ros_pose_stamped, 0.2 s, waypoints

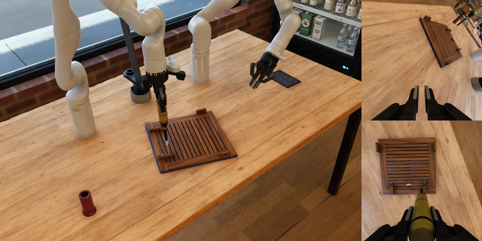R 424 -161 1023, 2 5 -100, 91 -41 0, 33. L 383 383 867, 0 -70 -72, -63 -56 54, 12. Camera 1337 -752 1770, -64 47 -61, 62 79 -4
right_pose: {position: {x: 0.4242, y: -0.1612, z: 1.0232}, orientation: {x: -0.838, y: -0.545, z: -0.019, w: 0.015}}
right_gripper: {position: 0.0327}
left_pose: {position: {x: 0.3830, y: 0.3826, z: 0.8673}, orientation: {x: 0.873, y: -0.312, z: 0.127, w: 0.353}}
left_gripper: {position: 0.0117}

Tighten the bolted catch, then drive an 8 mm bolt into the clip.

right_pose: {position: {x: 0.4268, y: -0.1860, z: 1.0102}, orientation: {x: -0.838, y: -0.545, z: -0.016, w: 0.012}}
right_gripper: {position: 0.0230}
left_pose: {position: {x: 0.3795, y: 0.4032, z: 0.8638}, orientation: {x: 0.905, y: -0.247, z: 0.092, w: 0.335}}
